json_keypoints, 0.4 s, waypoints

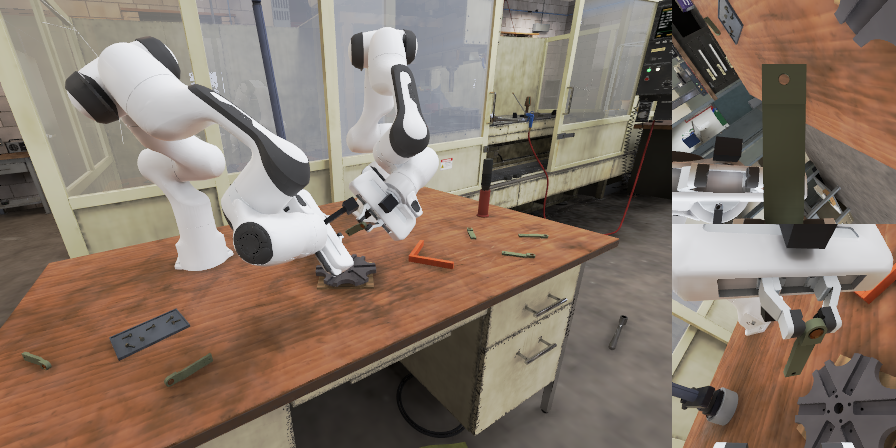R 514 -90 200, -57 77 -28, 65 22 -73, 34. L 494 14 185, 15 -88 -45, 42 47 -78, 17. Camera 1143 -393 473, -84 42 -35, 47 88 -6
{"right": {"points": [582.3, -183.0, 232.9, 496.3, -96.1, 219.3, 531.5, -84.3, 179.9]}, "left": {"points": [475.6, 119.5, 238.8, 501.7, 22.5, 170.6, 485.9, 5.1, 199.4]}}

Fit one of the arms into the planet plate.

{"right": {"points": [589.7, -246.6, 256.4, 508.4, -173.6, 199.9, 553.0, -167.2, 170.0]}, "left": {"points": [504.0, 73.6, 233.6, 506.1, 10.1, 131.3, 502.3, -5.8, 143.1]}}
